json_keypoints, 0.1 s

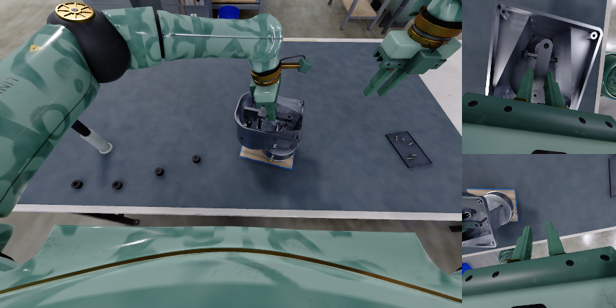R 470 -342 1051, 0 0 -100, 0 -100 0, 23. L 482 -115 948, -8 -30 -95, -97 26 0, 19. Base. Head 1 62. Camera 130 1 1354, 46 1 -89, 2 -100 0
{"right": {"points": [470.3, -342.2, 1171.3, 469.9, -320.0, 1051.4, 469.7, -363.5, 1051.3]}, "left": {"points": [492.0, -79.6, 1061.9, 463.5, -110.2, 947.7, 501.5, -120.3, 947.7]}, "base": [0.0, 0.0, 0.000], "head": [0.020, 1.087]}

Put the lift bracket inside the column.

{"left": {"points": [492.6, -79.8, 1059.2, 472.3, -112.9, 945.2, 492.0, -118.1, 945.0]}}
